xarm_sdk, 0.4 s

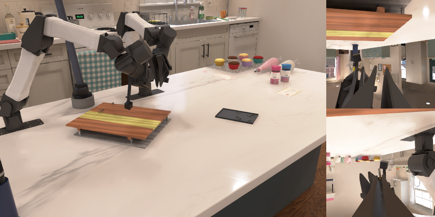R 318 147 892, -41 79 -45, -84 -53 -16, 6. L 317 202 890, 58 -66 -47, 80 57 18, 12. Camera 1176 -420 1209, -75 55 -37, 60 80 -3
right.set_servo_cartesian([318.4, 147.2, 891.5, -160.9, 61.3, -40.9])
right.set_gripper_position(67)
left.set_servo_cartesian([317.0, 201.5, 890.2, 158.9, 59.4, 107.0])
left.set_gripper_position(135)

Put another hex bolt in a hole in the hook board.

right.set_servo_cartesian([292.8, 91.7, 885.1, -179.3, 49.5, -70.4])
right.set_gripper_position(0)
left.set_servo_cartesian([381.9, 240.2, 910.1, 169.5, 53.3, 123.7])
left.set_gripper_position(248)
